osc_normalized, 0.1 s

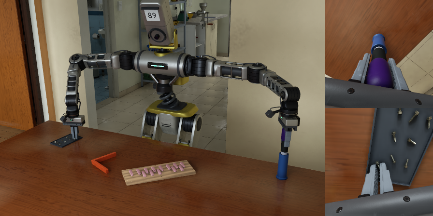R 349 -395 15, 0 1 -100, 28 -96 -1, 6. L 312 699 169, 0 -1 -100, -91 -42 0, 34. Base. Camera 1817 891 829, -84 -43 -33, -45 89 -2

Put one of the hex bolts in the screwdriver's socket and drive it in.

[0.000, 0.000, 0.000, 0.000, 0.000, 0.000, 0.94, 0.000, 0.000, 0.000, 0.000, 0.000, 0.000, 0.56, 0.000, 0.000, 0.000]
